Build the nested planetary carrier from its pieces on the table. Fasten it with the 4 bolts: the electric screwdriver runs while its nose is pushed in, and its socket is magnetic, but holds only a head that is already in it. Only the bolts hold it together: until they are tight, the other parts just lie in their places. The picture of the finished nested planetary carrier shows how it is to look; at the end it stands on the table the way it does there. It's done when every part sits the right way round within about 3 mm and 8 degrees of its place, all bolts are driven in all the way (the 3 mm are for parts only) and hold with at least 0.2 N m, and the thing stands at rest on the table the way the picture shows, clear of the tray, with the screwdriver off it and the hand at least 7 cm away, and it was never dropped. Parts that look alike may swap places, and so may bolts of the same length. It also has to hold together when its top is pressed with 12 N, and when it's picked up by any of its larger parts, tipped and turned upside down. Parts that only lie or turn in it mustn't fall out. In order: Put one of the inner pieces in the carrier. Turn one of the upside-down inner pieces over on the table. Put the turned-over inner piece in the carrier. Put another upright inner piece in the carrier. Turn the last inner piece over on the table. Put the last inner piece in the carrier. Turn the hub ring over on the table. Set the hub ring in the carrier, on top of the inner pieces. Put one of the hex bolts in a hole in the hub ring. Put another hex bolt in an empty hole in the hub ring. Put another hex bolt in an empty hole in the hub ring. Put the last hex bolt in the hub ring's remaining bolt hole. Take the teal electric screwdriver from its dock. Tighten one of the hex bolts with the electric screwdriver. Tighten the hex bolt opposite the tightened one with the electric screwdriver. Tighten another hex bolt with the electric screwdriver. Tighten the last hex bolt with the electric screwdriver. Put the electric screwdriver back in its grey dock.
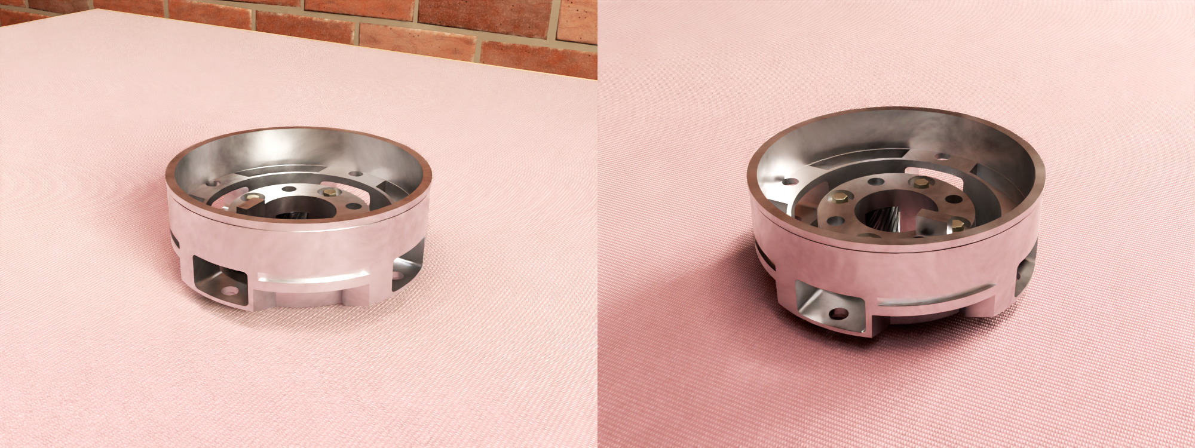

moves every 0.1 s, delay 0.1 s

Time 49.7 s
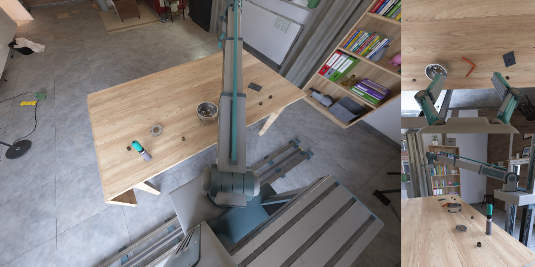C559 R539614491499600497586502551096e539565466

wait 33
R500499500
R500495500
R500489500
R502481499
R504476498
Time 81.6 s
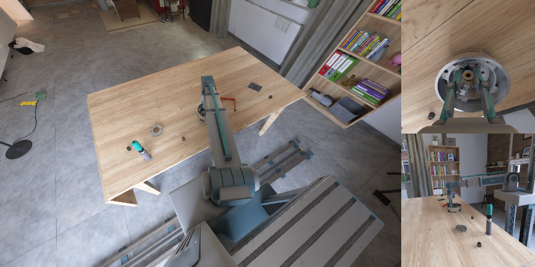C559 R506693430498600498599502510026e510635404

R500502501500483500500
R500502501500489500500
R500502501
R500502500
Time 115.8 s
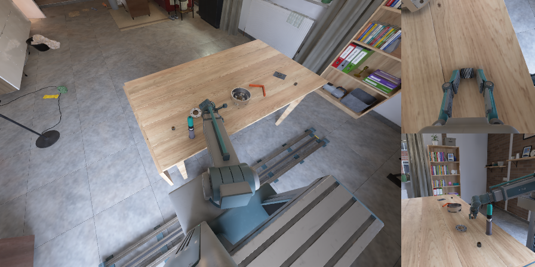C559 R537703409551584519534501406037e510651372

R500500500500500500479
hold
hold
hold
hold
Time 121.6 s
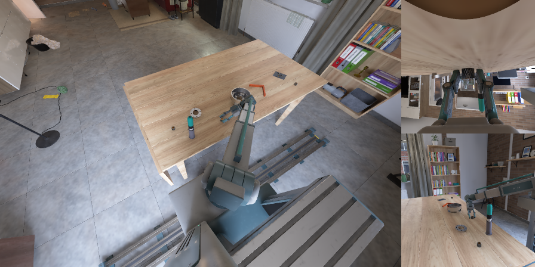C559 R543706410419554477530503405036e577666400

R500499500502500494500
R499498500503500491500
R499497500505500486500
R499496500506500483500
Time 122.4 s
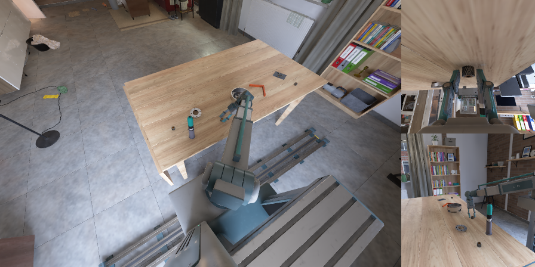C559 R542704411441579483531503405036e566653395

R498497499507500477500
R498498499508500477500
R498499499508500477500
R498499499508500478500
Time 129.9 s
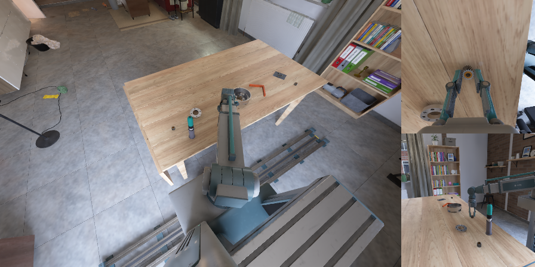C559 R540696410498600502533502406026e537636383

R519457530500501500500
R526462543
R531471551500502500500
R536481555
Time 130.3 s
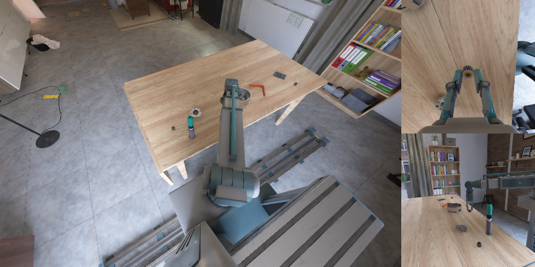C559 R546683420497600502532502405026e543626395

R539490557
R540496558500502499500
R540499559
R539499559
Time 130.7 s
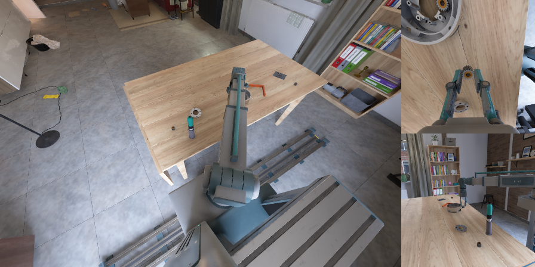C559 R559680438498600501530502405026e554624413

R537498557500501500500
R533499552
R527500543501501500500
R519501531
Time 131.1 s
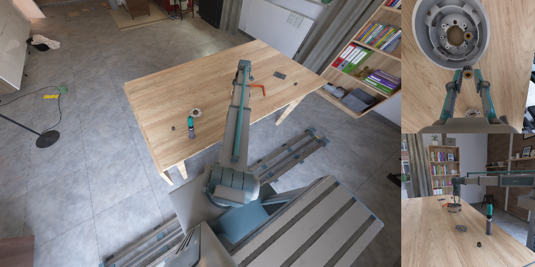C559 R570680456498600501529502404026e564624431

R513501520
hold
R503500505
hold
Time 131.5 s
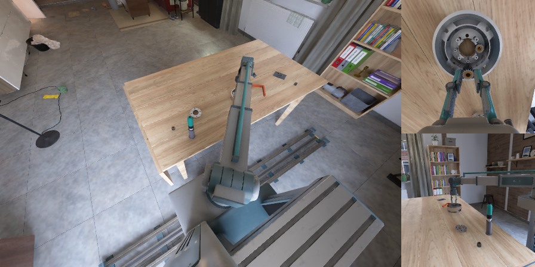C559 R575680462498600502529502404026e567624435

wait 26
R500500500
R500503499
R500508499
R500515499
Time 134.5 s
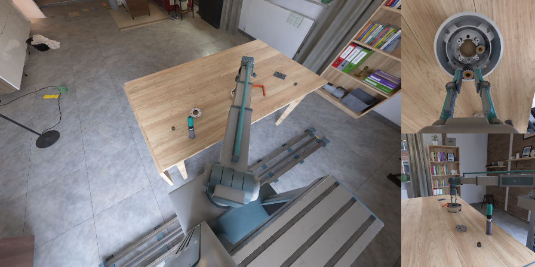C559 R575680462498600502529502404026e567625435

R500521500
R499524500
R499524500
R500519500
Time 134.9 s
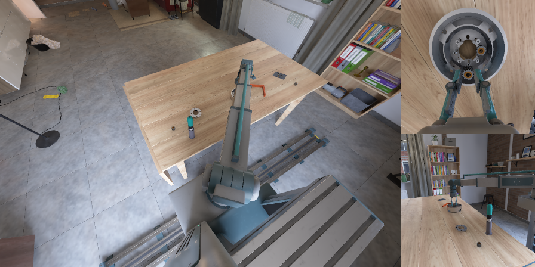C559 R575687462498600502529502404026e567631435

R500514500
R500508499
hold
R500501500
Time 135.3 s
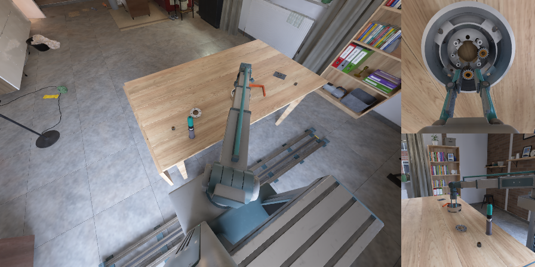C559 R575691462498600502529502404026e567634435

hold
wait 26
R500502499
R500504499
R500504500
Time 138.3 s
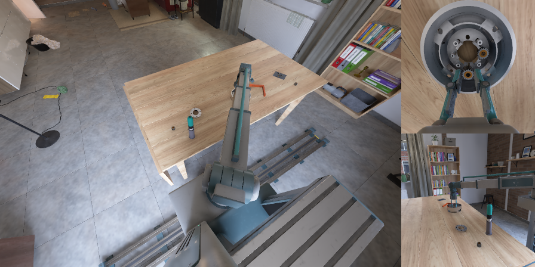C559 R575692462498600502529502404026e567635435

R500504500
hold
R500502500
R500502500
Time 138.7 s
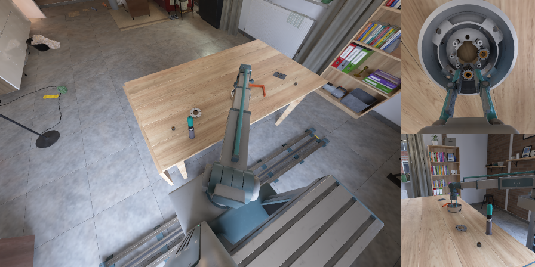C559 R575693462498600502529503404026e567635435

R500503500
R500504499
hold
R500500500
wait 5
R500500500
hold
hold
R500499499
hold
R500498499
hold
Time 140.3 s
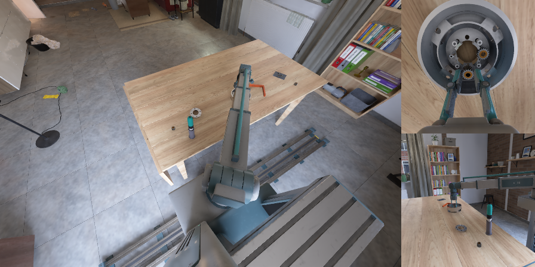C559 R575693462498600502529503404026e567635435

R500500500
hold
R500502501
hold
R499502500
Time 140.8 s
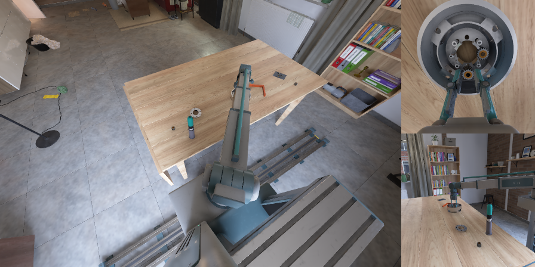C559 R575693462498600502529503404026e567636435

R499502500
R500503500
R500503500
R500503500
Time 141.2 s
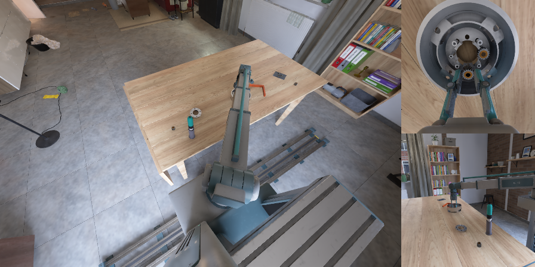C559 R574694462498600502529502404026e567636435

R500503500
R500503500
R500503500
R500504500
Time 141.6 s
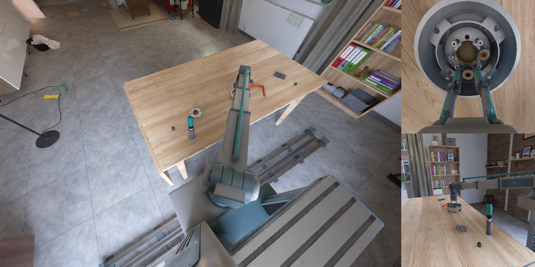C559 R574695462498600502529503404026e567637435

R500506499
R500507499
R500507500500500500514
R500505500499500500507
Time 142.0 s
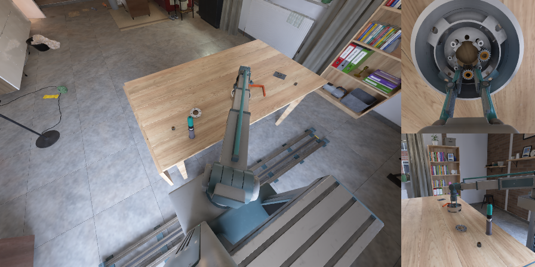C559 R575697462498600502529503404026e567639435

R500503500
hold
hold
hold
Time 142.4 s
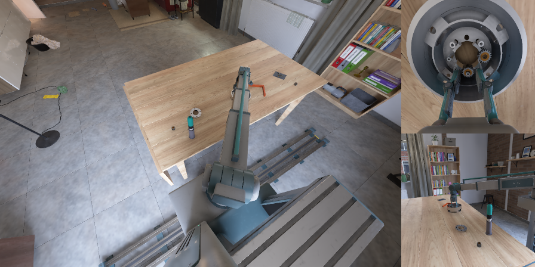C559 R575698462498600501529502404033e567639435

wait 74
R500500500
R500495500
R499489500
R499476500
R496467498500500500504
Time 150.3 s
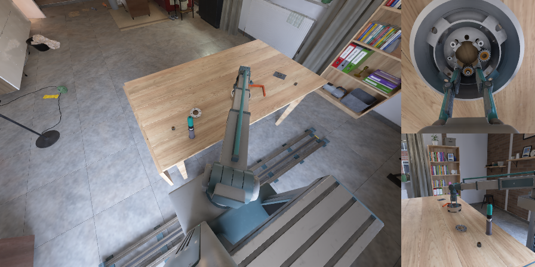C559 R574695462498600501529502404033e567637435

R489466494501500499500
R479471488501500498500
R466481480501500497500
R455490474501500496503
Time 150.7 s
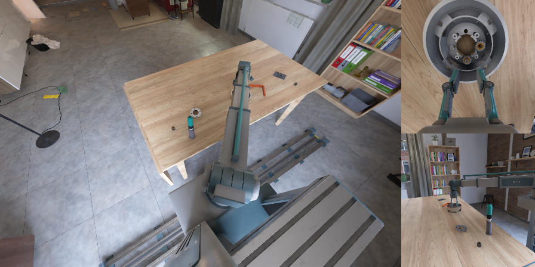C559 R569685459500600502529502404037e561628431

R445496470501500495500
R440499467501500495503
R439500465501500495500
R439500464502500495503
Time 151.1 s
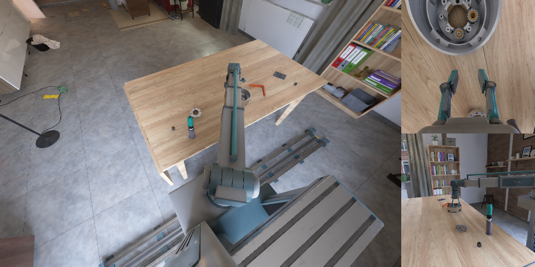C559 R551684449505600503529502404043e542628420

R440500464502500495500
R441499465501500495503
R441500465501500496500
R440501465501500496500
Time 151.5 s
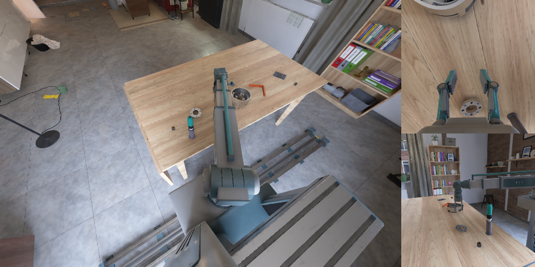C559 R531684438511599505529502404049e523628408

R439502465501500496503
R438501466501500495506
R439500466501500495500
R441499465502500495500
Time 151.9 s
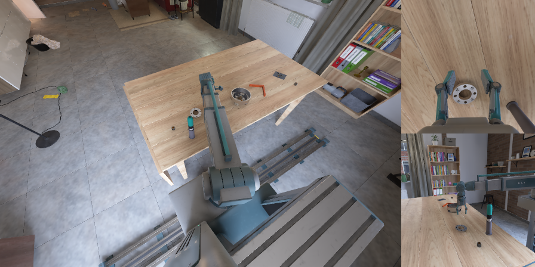C559 R511684427517598506529501404055e504628397

R442499464502500495503
R441500464501500495505
R440502464501500495500
R440504464501500496503
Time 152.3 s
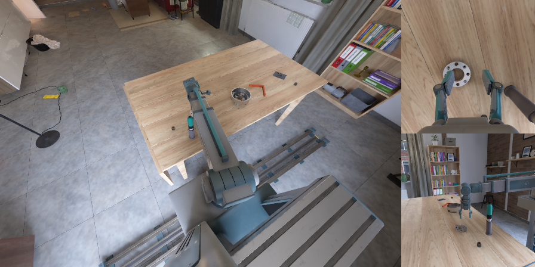C559 R492684416523597508529501404060e485629385

R441507464501500496500
R441509464501500496503
R440511464501500495500
R439512465501500495500
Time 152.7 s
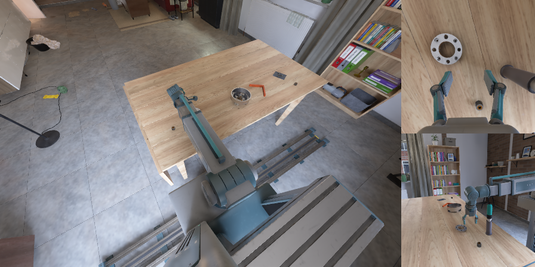C559 R473686404528596510529501404067e467632375

R440513466501500495500
R444514469501500496504
R455518474501500497500
R467522480501500498500
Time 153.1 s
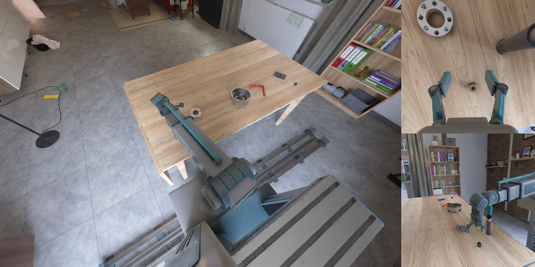C559 R455690394533594512529501404071e450636366

R480523487
R489520493
R495514497
hold
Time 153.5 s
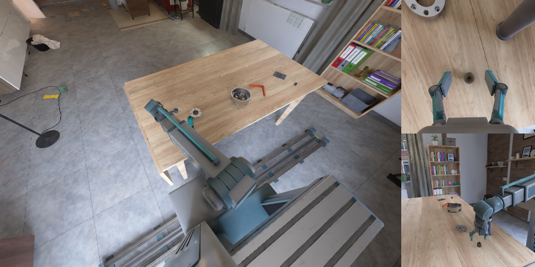C559 R450697391534593512529502404071e445642364

hold
hold
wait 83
R500500500500500500503
R500500500499500501503
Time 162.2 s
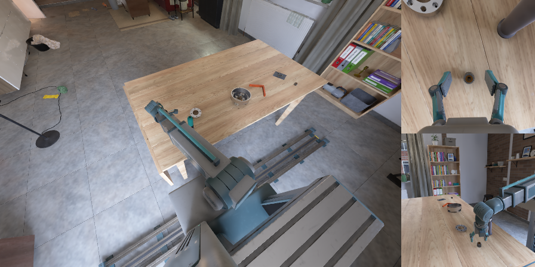C559 R449698391534593512529501404071e445643364

R499500500499500503493
R498500500498500507500
R498500499497500511483
R497500499496500515500
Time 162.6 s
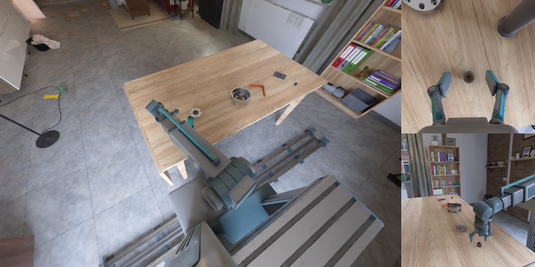C559 R449698391528595510529501404064e447642364

R497500498495500518486
R497500499495500519500
R497500499495500518500
R498500499496500515497
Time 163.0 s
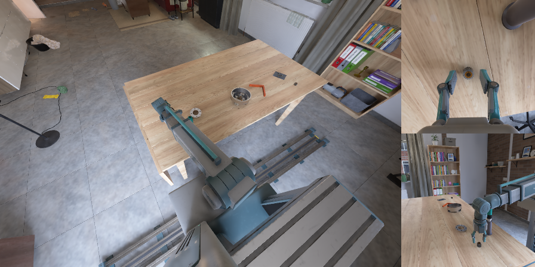C559 R449698390509599505529502404050e456639366

R498501499497500511492
R499505499498500507500
R499509499499500504500
R500510500
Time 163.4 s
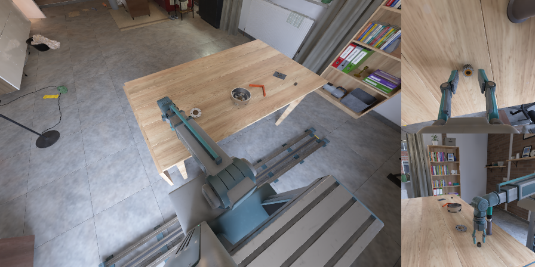C559 R448700390499600502529502404042e460640367

R500508500
hold
hold
hold
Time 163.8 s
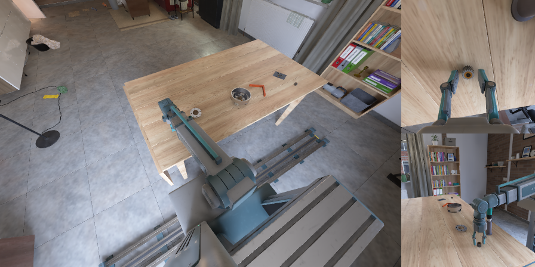C559 R448702390498600502529502404042e460642367

R500500500500500500473
hold
hold
hold
hold
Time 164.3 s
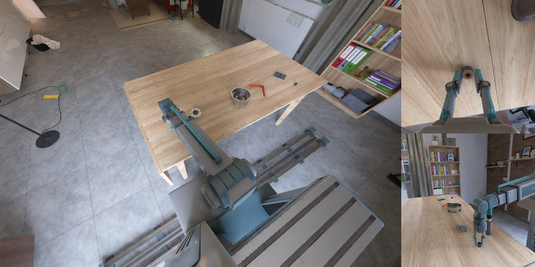C559 R448702390498600502529502404027e460642367

hold
hold
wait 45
R500498500
R500493500
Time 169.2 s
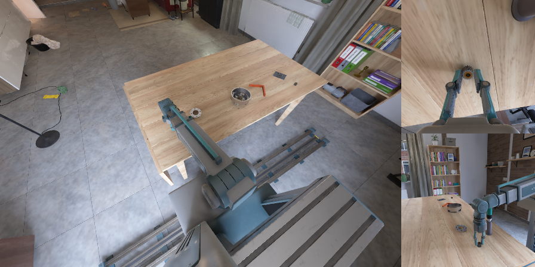C559 R448702390498600502529502404026e460642367

R502484500
R505472502500499500500
R514466507500496500500
R526466515500492500500
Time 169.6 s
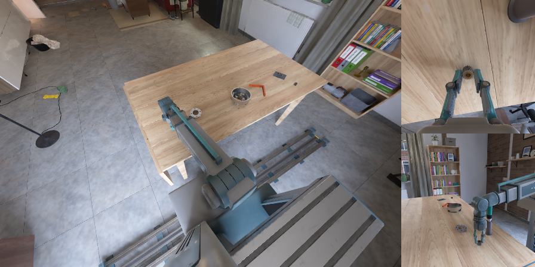C559 R449696390498600502529502404026e462636367

R538472524500487500500
R548478531500483500500
R554482535500481500500
R557483538500480500500
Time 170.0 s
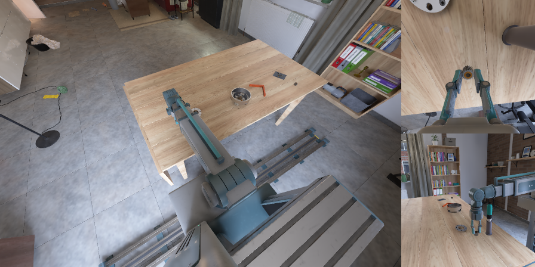C559 R461687398497600501543502410026e473629374

R558484538500480499500
R558486537500480499500
R558489536500480499500
R559492536500479499500
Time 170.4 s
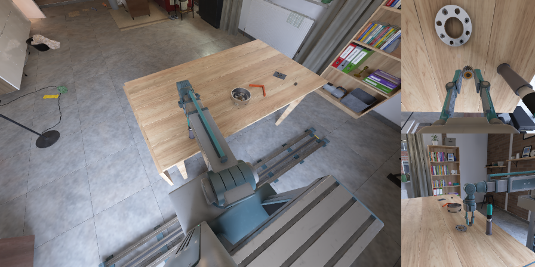C559 R478682410497600500562502421026e488625385

R559496536500479500500
R559499537500479500500
R559500538500480500500
R560499539501480499500
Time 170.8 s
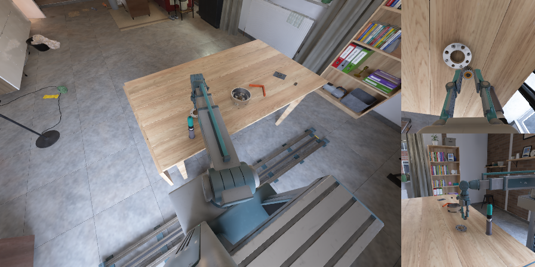C559 R497681421497600499578502438026e504625396

R561499539501480499500
R561499538501479499500
R560499538500479499500
R560499539500479500500
